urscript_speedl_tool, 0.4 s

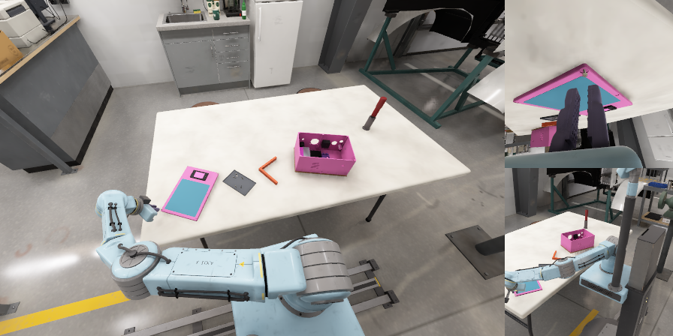R -433 752 382, 27 88 39, -79 -3 61, 11. Base. Camera 1565, 0 78 63, 100 0 0

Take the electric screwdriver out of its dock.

speedl(in_tool([-0.006, -0.003, -0.003, -0.01, -0.02, 0.01]), a=5)
rq_move(198)
set_base([0.000, 0.000, 0.000])
